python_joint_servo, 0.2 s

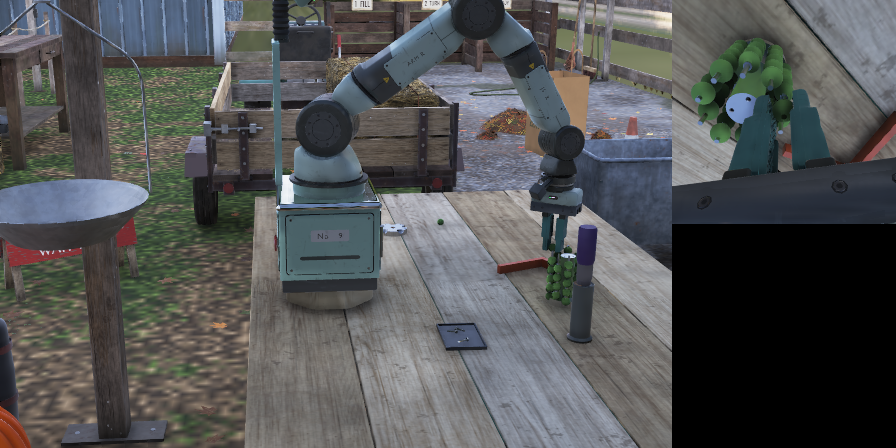R joints 14 46 12 106 -19 31 -45, 471 -73 122, -1 -1 -100, -83 56 0, 16. Camera -119 -1804 694, 7 96 -28, 100 -8 0
arm.servo_j([0.251, 0.802, 0.218, 1.847, -0.326, 0.539, -0.781])
arm.gripper.move(0.016)

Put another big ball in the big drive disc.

arm.servo_j([0.248, 0.812, 0.215, 1.845, -0.328, 0.532, -0.779])
arm.gripper.move(0.000)
